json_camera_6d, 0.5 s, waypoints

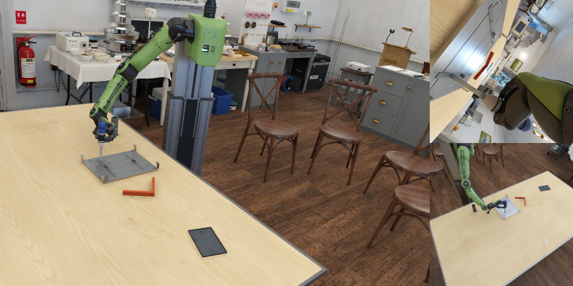R -520 -23 1746, -15 40 -90, 97 22 -7, 25, tips 15 28 123, 22 68 125, 6 68 124, -10 43 56. Base. Camera 1657, 15 -90 -40
{"arm": {"position": [-0.520, -0.023, 1.746], "rotation": [-0.173, 0.887, 0.427, 0.973, 0.222, -0.067], "gripper": 0.025, "thumb": [0.015, 0.028, 0.123], "index": [0.022, 0.068, 0.125], "middle": [0.006, 0.068, 0.124], "ring": [-0.010, 0.043, 0.056]}, "base": [0.000, 0.000, 0.000]}

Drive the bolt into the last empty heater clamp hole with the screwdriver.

{"arm": {"position": [-0.522, -0.019, 1.749], "rotation": [-0.173, 0.887, 0.428, 0.971, 0.225, -0.075], "gripper": 0.000, "thumb": [0.019, 0.066, 0.107], "index": [0.021, 0.046, 0.118], "middle": [0.005, 0.049, 0.117], "ring": [-0.010, 0.043, 0.056]}, "base": [0.000, 0.000, 0.000]}
